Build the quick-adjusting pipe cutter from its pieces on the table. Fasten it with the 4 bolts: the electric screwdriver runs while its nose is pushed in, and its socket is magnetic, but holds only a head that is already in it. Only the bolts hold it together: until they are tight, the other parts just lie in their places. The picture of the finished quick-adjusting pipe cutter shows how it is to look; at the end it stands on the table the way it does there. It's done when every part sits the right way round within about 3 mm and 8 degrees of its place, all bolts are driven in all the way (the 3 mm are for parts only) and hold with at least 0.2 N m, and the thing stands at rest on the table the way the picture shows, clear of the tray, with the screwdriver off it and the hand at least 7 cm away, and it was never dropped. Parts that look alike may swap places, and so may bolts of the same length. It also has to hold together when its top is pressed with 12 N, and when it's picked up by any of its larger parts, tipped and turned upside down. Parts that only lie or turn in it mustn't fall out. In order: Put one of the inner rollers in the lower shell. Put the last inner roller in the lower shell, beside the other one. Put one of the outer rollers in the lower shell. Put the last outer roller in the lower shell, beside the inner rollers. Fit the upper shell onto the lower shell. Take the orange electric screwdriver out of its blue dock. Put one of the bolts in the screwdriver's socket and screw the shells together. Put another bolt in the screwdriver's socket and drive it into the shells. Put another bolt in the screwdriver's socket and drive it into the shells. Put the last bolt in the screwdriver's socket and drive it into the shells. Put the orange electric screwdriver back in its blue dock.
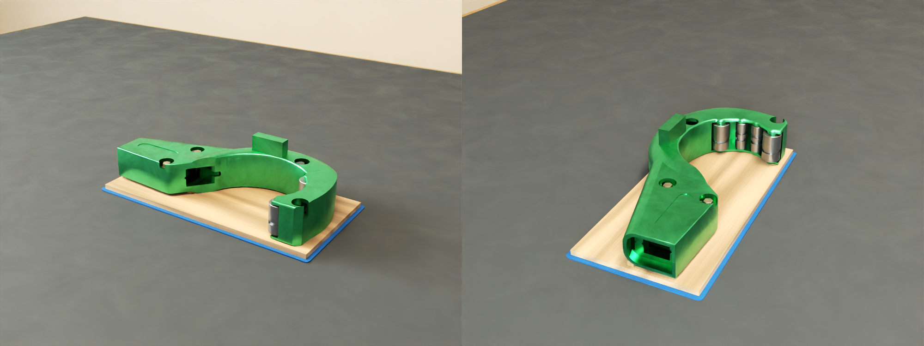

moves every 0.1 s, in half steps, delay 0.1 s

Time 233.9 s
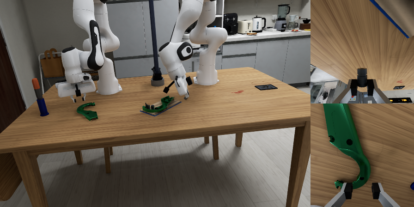C523 R387615543500600499408500462034e412471602 L535611531543590492521499598017e565483602

L412492511493528476500
L412492513491528476500
L409490517489528476500
L407490519489530478500
L409490515489530478500
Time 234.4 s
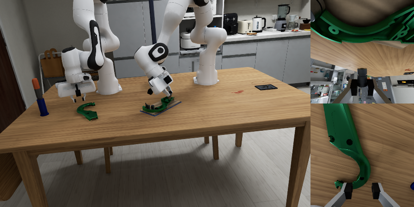C523 R387615543500600499408500462034e412471602 L511609534557578472545499589017e552490603

L416488509487528478500
L420490509485528479500e445528518
L422492509485528481500
L430500510485524483500
L444506508486520488500
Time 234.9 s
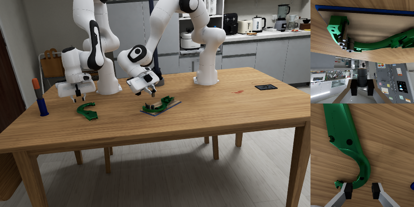C523 R387615543500600499408500462034e412471602 L489606537559562449566499575017e538498607

L460522507490514492500
L474534503494510496500
L488538502
L496526502500502500500
L500512502
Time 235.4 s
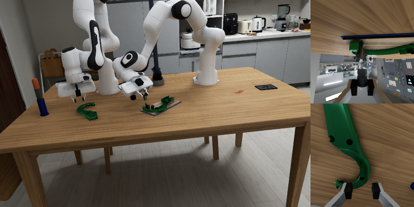C523 R387615543500600499408500462034e412471602 L481612539558555439573499568017e533504607

hold
L500500500
hold
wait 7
L500502498
L500504498498500498500
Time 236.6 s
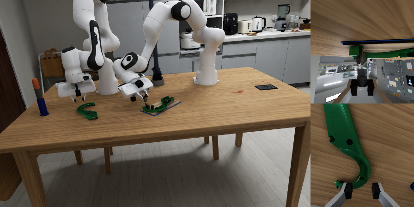C523 R387615543500600499408500462034e412471602 L481614539557555440573499568017e532505607

L500504498
L498504500496500498500
L500504500
L500508502
L500506502
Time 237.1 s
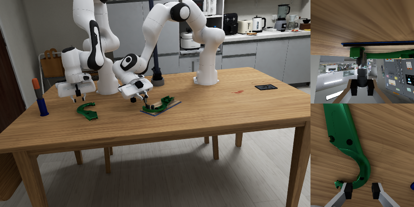C523 R387615543500600499408500462034e412471602 L481615539558553438573500569017e531506607

L500506504
L500504502
L500504500
L500508500
L498510500
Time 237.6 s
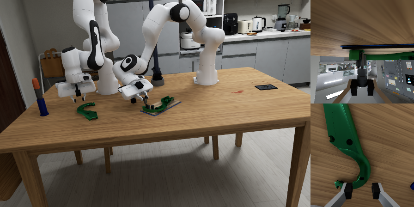C523 R387615543500600499408500462034e412471602 L481616539559553438573500569017e531507607

L498514500
L500518500
L502520498
L500514500
L500518500
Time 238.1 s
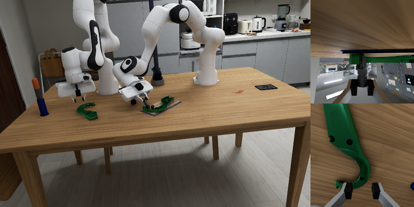C523 R387615543500600499408500462034e412471602 L481618539559553439573499569017e530508607

L500520500
L500516500
L498514502
L498514500
L498512500
